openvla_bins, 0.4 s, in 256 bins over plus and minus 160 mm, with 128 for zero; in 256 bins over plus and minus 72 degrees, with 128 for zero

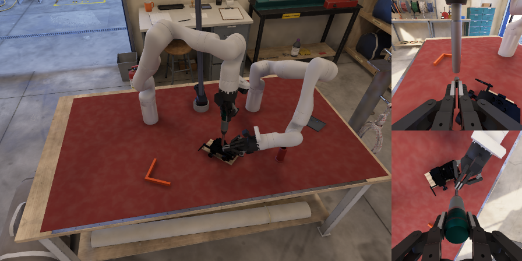R 128 -68 1097, 1 70 71, 50 61 -61, 34. L 155 85 1252, -97 18 19, 0 -71 70, 3. Camera 1093, 0 -70 -71

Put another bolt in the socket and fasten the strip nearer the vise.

128 129 129 128 128 128 1 127 128 128 128 128 128 8
